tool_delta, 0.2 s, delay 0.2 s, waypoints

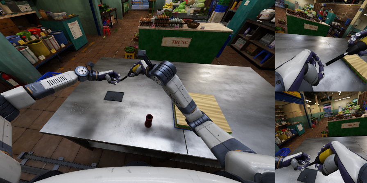R -29 312 428, -71 66 25, 23 -13 97, 27, tips 16 24 124, 23 65 125, 6 67 125, -10 43 56, -22 42 51. L -121 417 460, 77 57 -28, -34 0 -94, 0, tips 18 -40 106, 19 -53 108, 7 -44 65, -10 -42 57, -21 -41 52. Base. Head 0 48. Camera 599, 0 74 67, 100 0 0

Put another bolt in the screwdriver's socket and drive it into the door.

R501500499500500500485t503529490i498488496m500487495r500500500l501499501 L500501500500500500501t500496498i501504498m500501501r499500500l500500500 B500500500 E497502
